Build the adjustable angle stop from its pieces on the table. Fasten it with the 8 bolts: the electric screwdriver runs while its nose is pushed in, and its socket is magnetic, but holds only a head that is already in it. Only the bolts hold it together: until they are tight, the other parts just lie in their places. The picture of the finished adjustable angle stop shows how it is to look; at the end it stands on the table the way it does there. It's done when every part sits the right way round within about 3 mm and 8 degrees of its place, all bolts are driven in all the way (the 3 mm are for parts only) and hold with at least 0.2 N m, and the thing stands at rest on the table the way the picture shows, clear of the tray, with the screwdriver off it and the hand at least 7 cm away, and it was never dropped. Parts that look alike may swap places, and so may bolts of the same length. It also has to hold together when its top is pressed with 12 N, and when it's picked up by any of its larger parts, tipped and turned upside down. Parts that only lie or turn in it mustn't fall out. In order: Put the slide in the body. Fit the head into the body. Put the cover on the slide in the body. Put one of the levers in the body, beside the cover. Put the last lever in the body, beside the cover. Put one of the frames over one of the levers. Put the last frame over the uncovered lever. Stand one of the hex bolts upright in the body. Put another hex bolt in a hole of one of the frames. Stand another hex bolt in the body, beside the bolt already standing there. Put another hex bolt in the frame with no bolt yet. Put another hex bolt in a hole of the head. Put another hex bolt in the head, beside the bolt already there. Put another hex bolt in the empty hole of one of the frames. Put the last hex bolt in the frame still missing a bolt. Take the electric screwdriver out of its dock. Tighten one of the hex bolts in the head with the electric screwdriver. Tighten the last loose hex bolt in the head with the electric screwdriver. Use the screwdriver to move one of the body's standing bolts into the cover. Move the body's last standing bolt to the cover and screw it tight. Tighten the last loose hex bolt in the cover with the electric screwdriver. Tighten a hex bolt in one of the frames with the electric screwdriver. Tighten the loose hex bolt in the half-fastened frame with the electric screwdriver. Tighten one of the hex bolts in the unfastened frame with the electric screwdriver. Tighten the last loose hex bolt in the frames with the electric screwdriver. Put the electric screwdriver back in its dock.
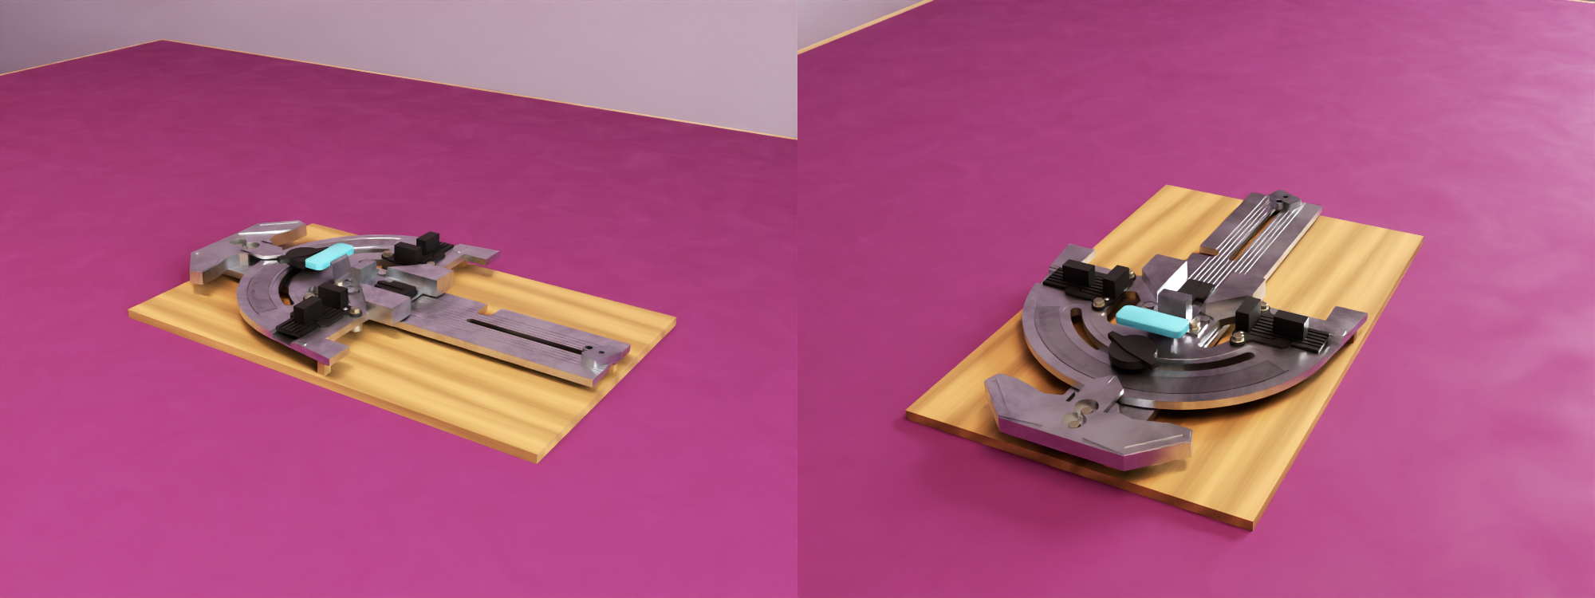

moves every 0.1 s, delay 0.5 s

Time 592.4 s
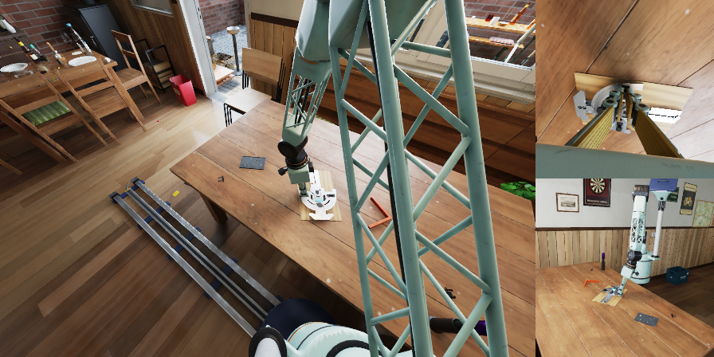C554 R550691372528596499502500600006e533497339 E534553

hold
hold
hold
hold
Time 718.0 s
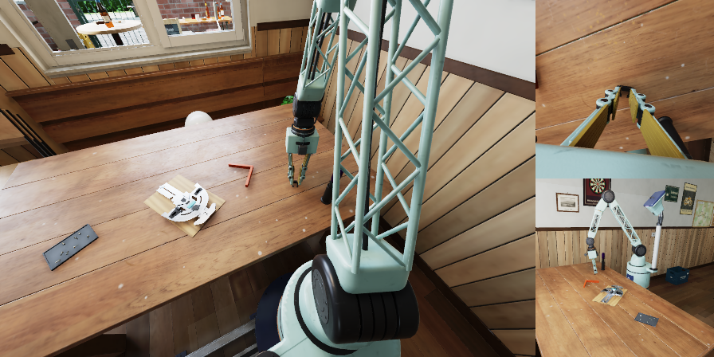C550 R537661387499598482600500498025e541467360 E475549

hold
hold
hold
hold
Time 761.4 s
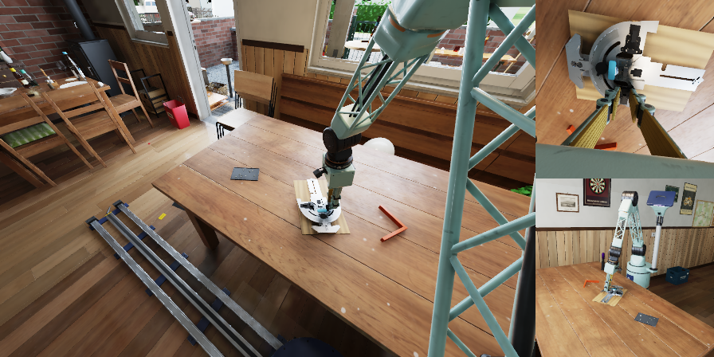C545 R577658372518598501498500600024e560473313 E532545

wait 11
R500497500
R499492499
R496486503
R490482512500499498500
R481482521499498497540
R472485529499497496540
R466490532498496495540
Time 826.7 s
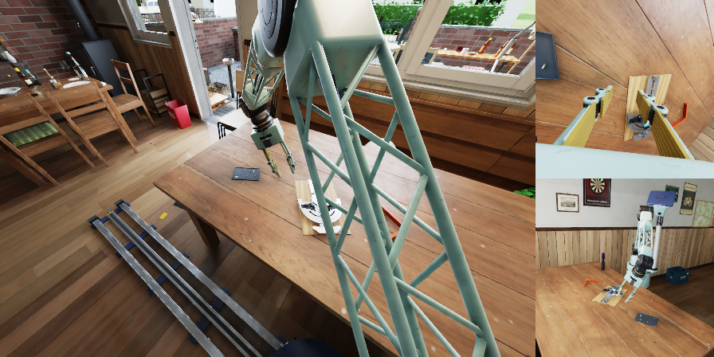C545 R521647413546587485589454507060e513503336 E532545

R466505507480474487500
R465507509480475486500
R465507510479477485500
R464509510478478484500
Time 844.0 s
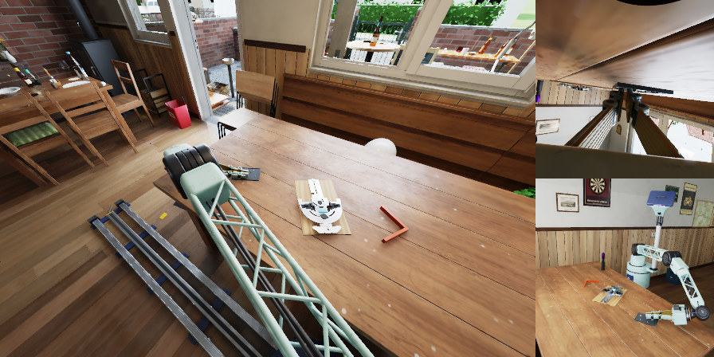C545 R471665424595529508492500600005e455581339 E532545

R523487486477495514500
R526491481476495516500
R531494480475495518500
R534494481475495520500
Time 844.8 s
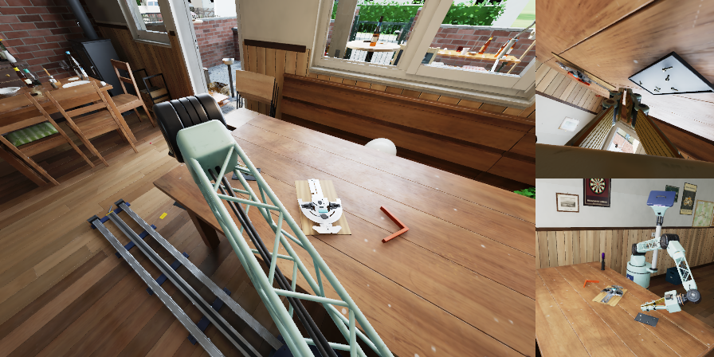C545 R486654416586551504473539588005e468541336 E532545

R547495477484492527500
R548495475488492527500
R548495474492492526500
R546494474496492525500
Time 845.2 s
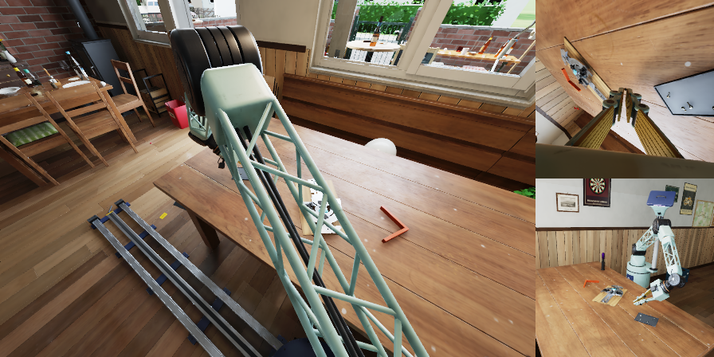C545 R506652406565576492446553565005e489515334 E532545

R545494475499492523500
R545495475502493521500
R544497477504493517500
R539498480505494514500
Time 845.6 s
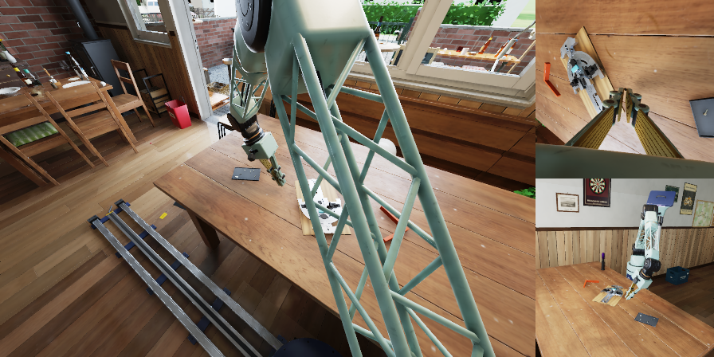C545 R524651396539591486423541549005e518492328 E532545

R532501483505495510500
R523506487504495506500
R515510491503496503500
R506513495
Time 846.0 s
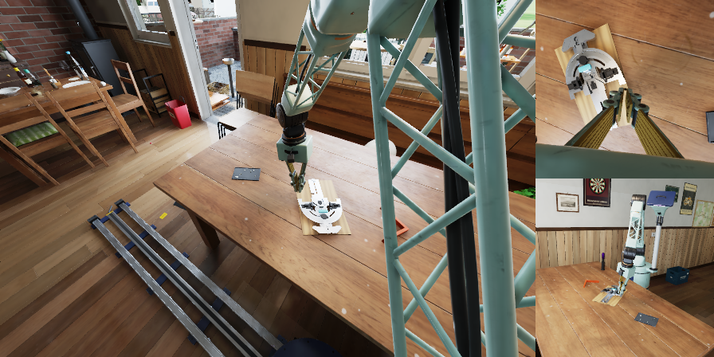C545 R546650384509599493408510538005e543476317 E532545

R501512499
R499507500
hold
hold
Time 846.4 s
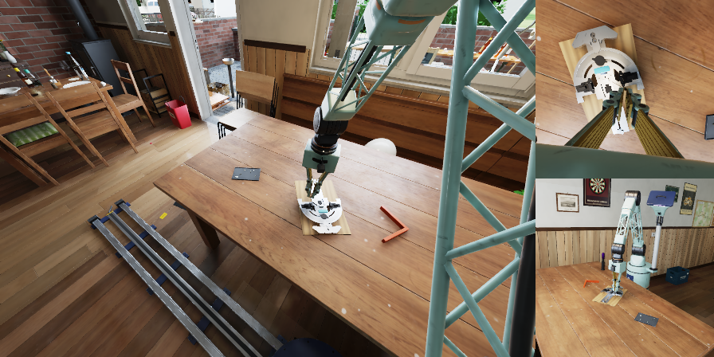C545 R555652380499600500406500533005e555471312 E532545

hold
hold
hold
hold
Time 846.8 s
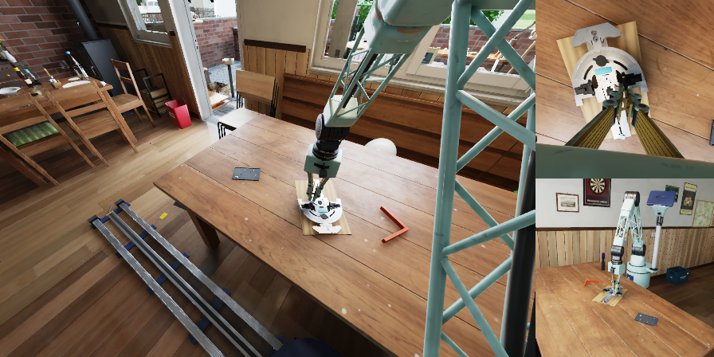C545 R555655379500600500406500533005e555473314 E532545

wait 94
R499502500
R498504500501500500500
R499504500
R500501500
hold
hold
hold
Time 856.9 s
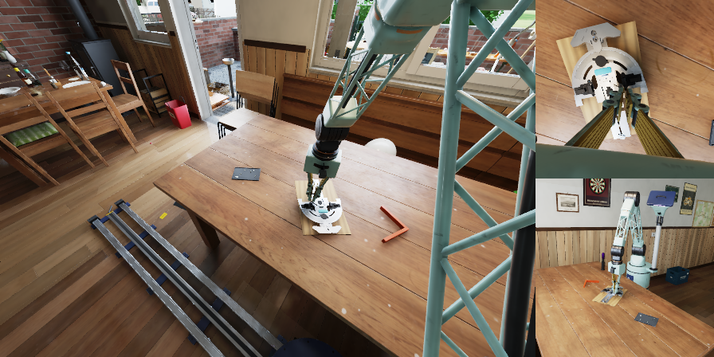C545 R555656379500600500406500533005e555473314 E532545

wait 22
R500501500
R500502500
R500502500
R500502500
R500502500
hold
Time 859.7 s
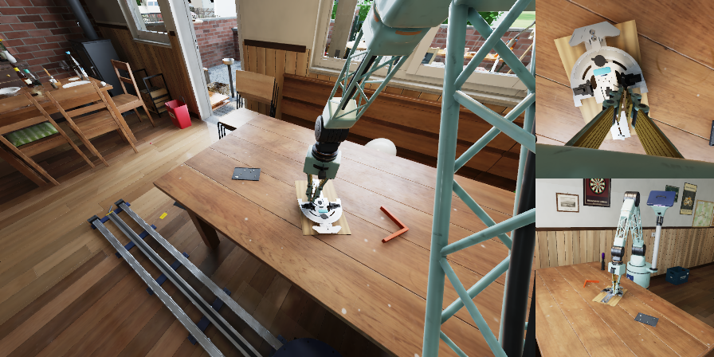C545 R555657379500600500406500533005e555473314 E532545

hold
hold
hold
hold
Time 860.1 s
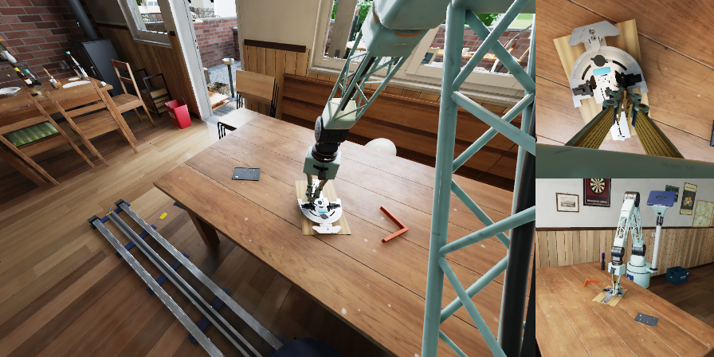C545 R555657379500600500406500533005e555474315 E532545

hold
hold
hold
R500500500500500500514
R500500500500500500505
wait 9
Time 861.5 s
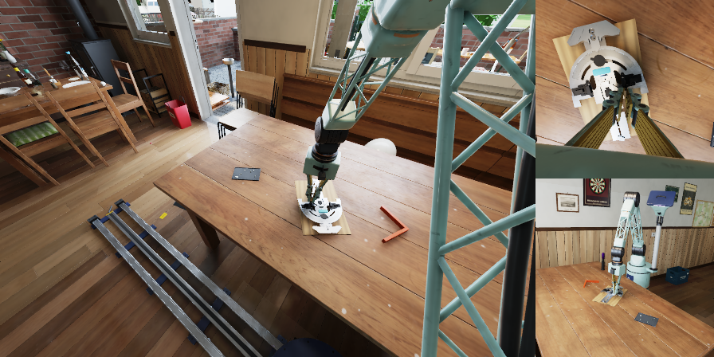C545 R555658379500600500406500533011e555474315 E532545

hold
hold
hold
hold
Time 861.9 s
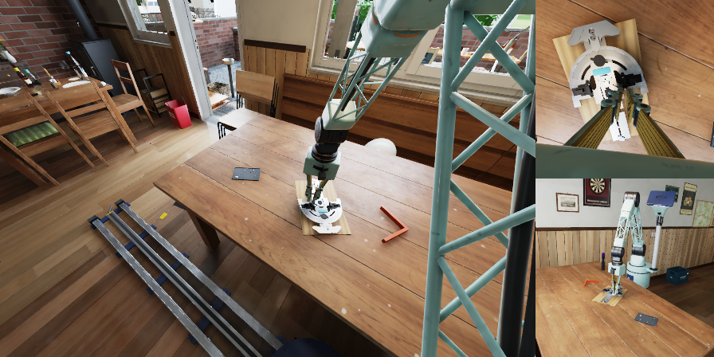C545 R555658379500600500406500533011e555474315 E532545

hold
hold
hold
hold
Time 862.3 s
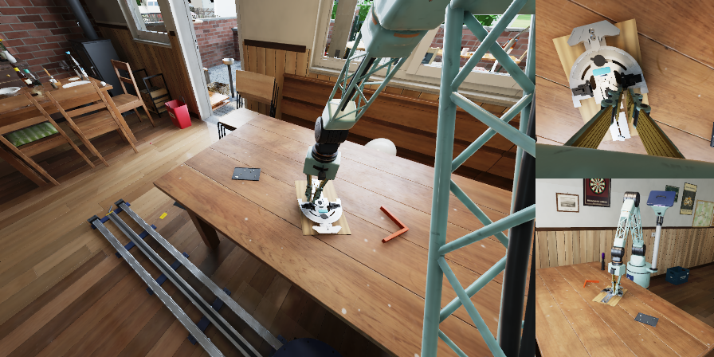C545 R555658379500600500406500533011e555474315 E532545

hold
hold
hold
hold
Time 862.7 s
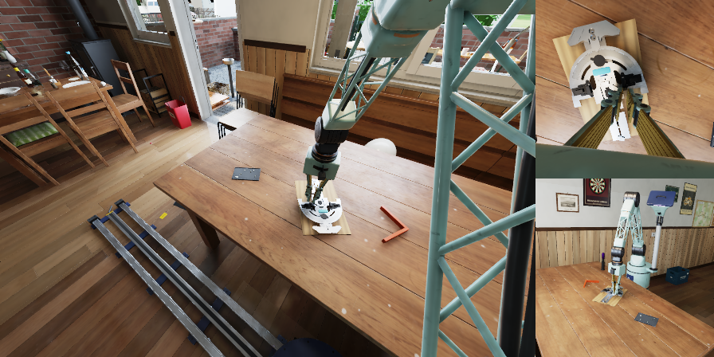C545 R555658379500600500406500533011e555474315 E532545

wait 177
R500499500
R500493500501500500500
R503486497501502500500
R515479490501507500500
R527476483502513500500
R535479476501517501500
R539485472500518501500
R542492471498519500500
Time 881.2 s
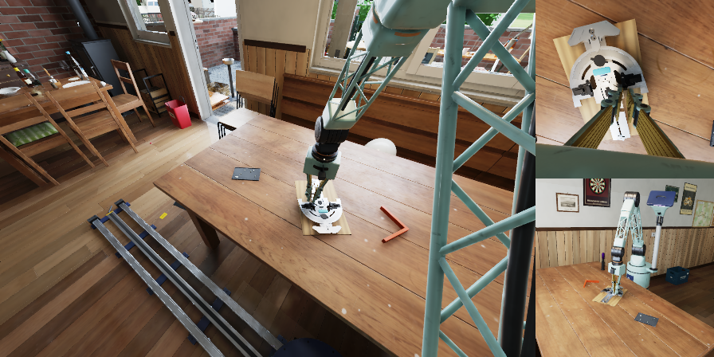C545 R555656379500600501406500533011e555472312 E532545

R543494470497520499500
R544496472497521499500
R544498472498521499500
R545498471498521499500
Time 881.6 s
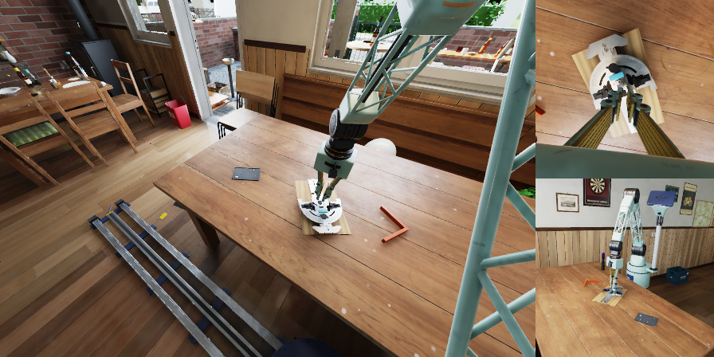C545 R567646371499600504415497552011e564464300 E532545

R545499470497521499500
R543499470497521499500
R539500471498521498500
R533501475498518498500
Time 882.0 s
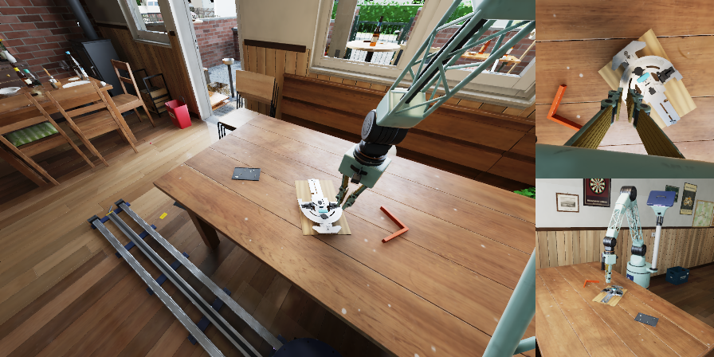C545 R588644357499600503437497578011e574460293 E532545

R527501481498514498500
R520502486498509498500
R513501490498506498500
R507501496
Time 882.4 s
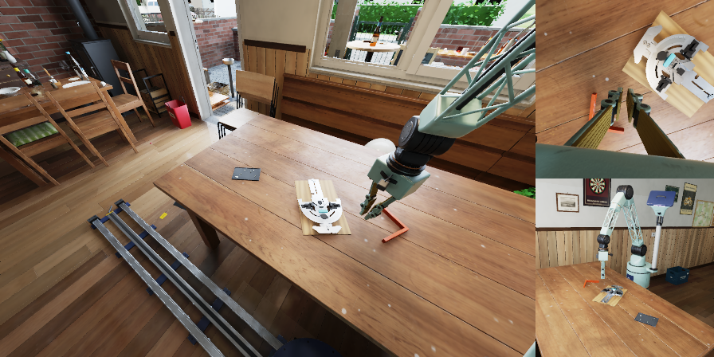C545 R604643346498600501461498592011e585458286 E532545

hold
hold
hold
hold
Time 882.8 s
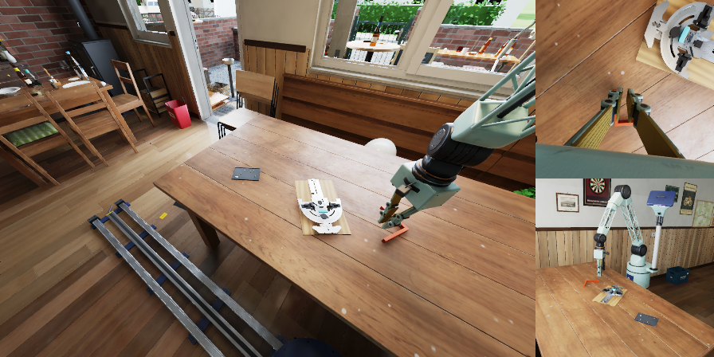C545 R615644338499600501480498598011e590458283 E532545

hold
hold
hold
B500501500
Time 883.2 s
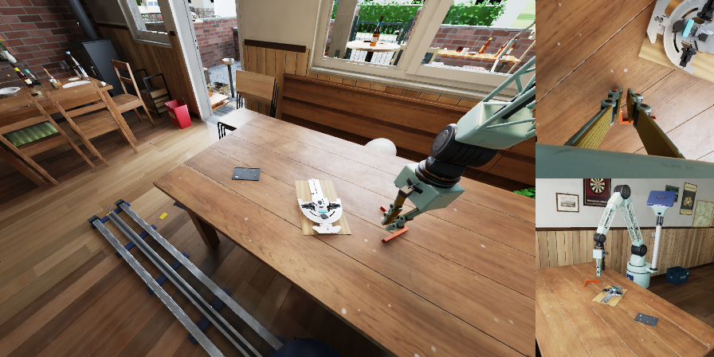C545 R616644337500600500481500598011e590458283 E532545

B501504500
B501508500
B500513500
B500518501
B501523501
B501527501
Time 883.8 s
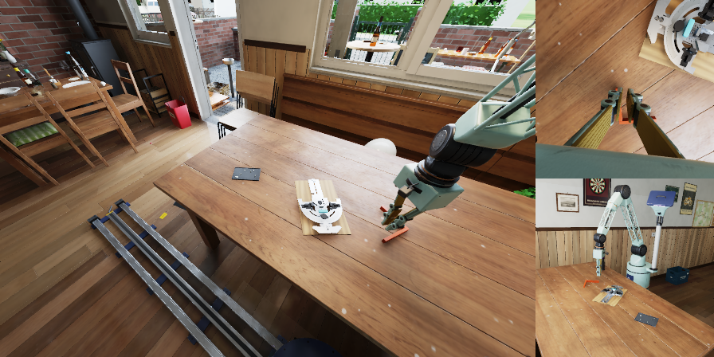C545 R616644337500600500481500598011e590458283 E532545

B501530500
B501534500
B501538501
B501542501
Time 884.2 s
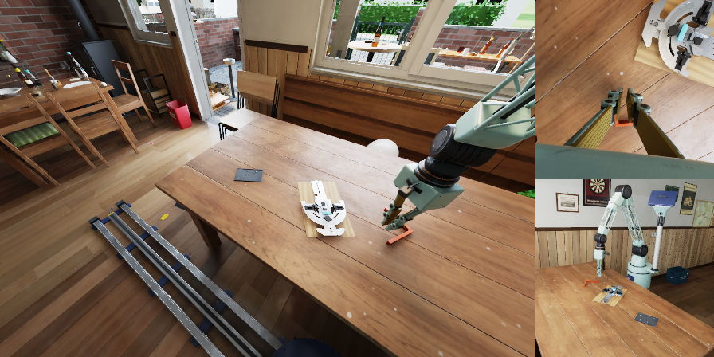C545 R616644337500600500481500598011e589458284 E532545

B501546501
B502549501
R500500500 B502552501
B502556501
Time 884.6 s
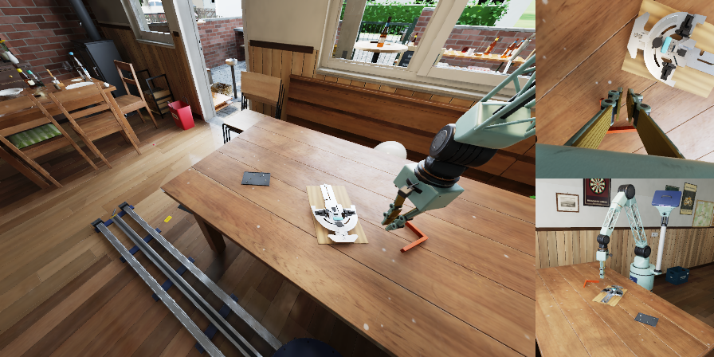C545 R616644337500600500481500598011e590458283 E532545

B502558501
B502560502
B503562502
B503565501
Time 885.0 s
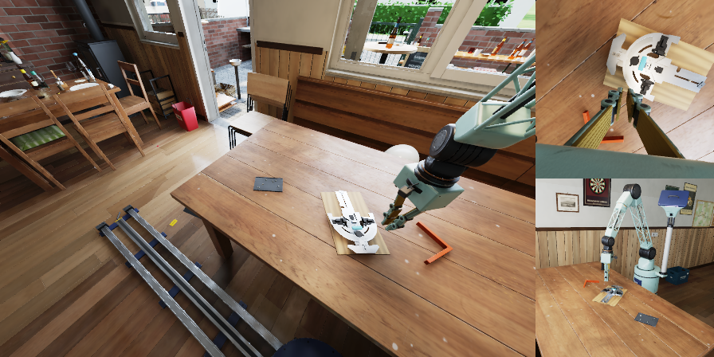C545 R616644337500600500481500598011e587458285 E532545

B502567501
B502568502
B503569502
B504570501
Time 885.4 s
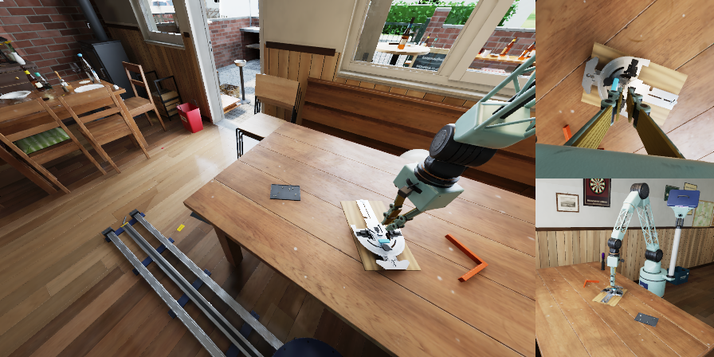C545 R616644337500600500481500598011e590458283 E532545

B503570501
B503571502
B504571502
B503570501
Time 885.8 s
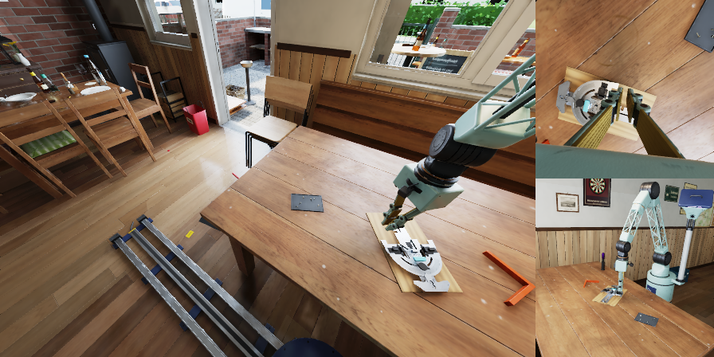C545 R616644337500600500481500598011e586458285 E532545

B503569501
B504569502
B504568502
B503567501
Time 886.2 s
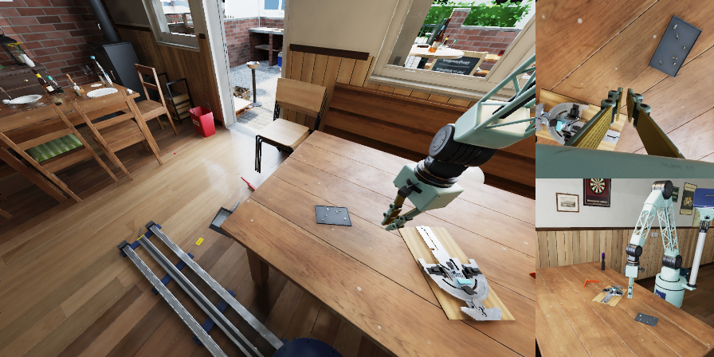C545 R616644337500600500481500598011e586458285 E532545

B503565501
B504563501
B504560502
B503558501
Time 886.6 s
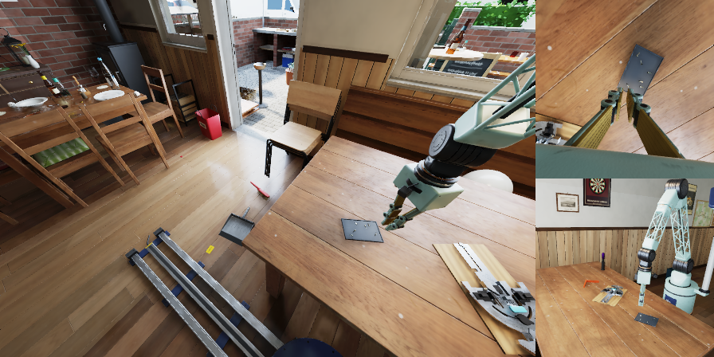C545 R616644337500600500481500598011e590458283 E532545

B503555501
B503552501
B503549501
B503546501
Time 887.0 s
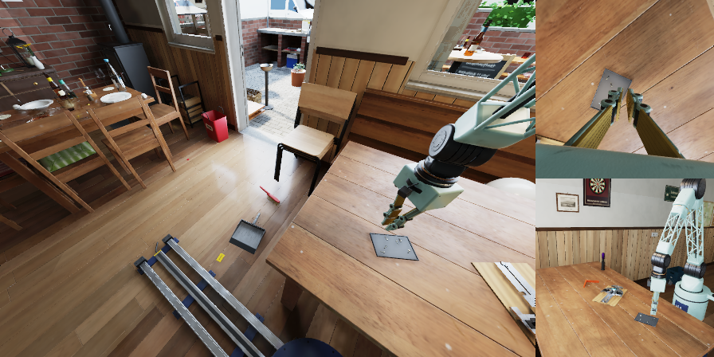C545 R616644337500600500481500598011e590458283 E532545

B502543501
B502539501
B503534501
B502530501
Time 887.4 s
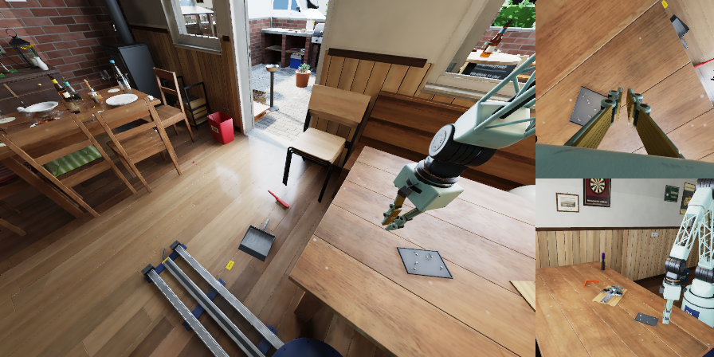C545 R616644337500600500481500598011e588458285 E532545

B501527501
B502523500
B501518500
B500513500
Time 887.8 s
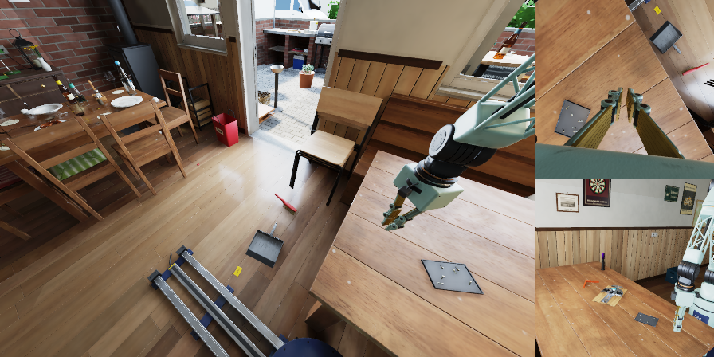C545 R616644337500600500481500598011e588458284 E532545

B501509500
hold
hold
hold
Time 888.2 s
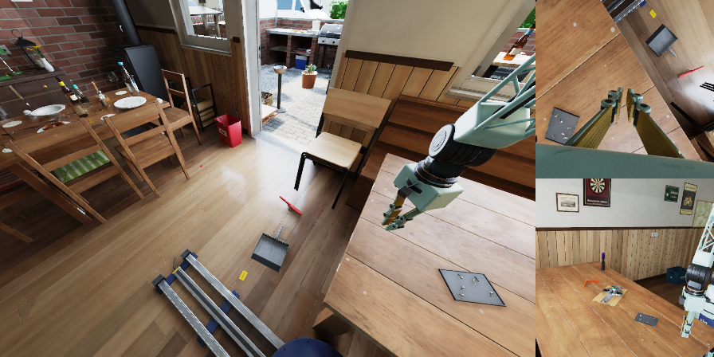C545 R616644337500600500481500598011e589458283 E532545

hold
hold
hold
hold
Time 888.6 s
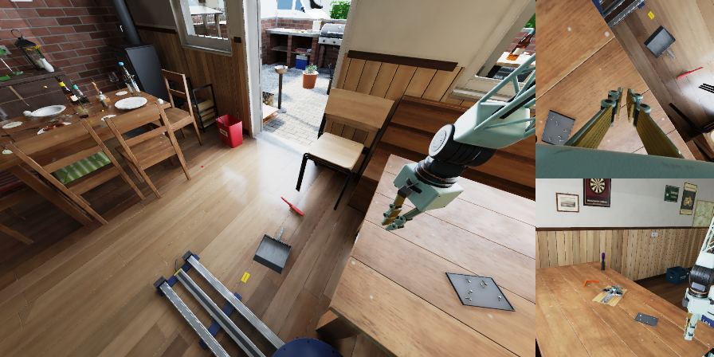C545 R616644337500600500481500598011e590458283 E532545

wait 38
E498500
E484498
E460496
E429493
E399491
E373488
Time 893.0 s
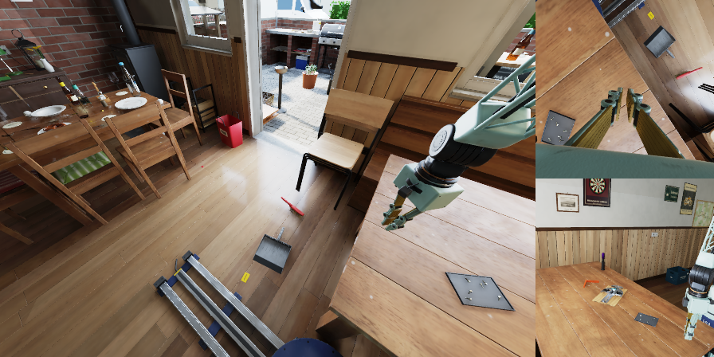C545 R616644337500600500481500598011e590458283 E532545

E353487
E342486
E340485
E346486
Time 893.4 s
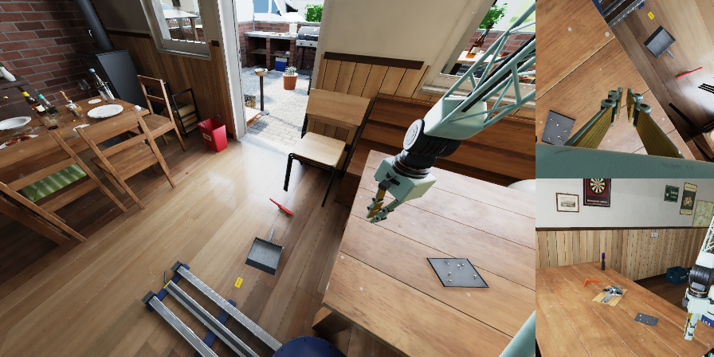C544 R594644356500600500462500593011e578458298 E521544

E361487
E384489
E413492
E447495
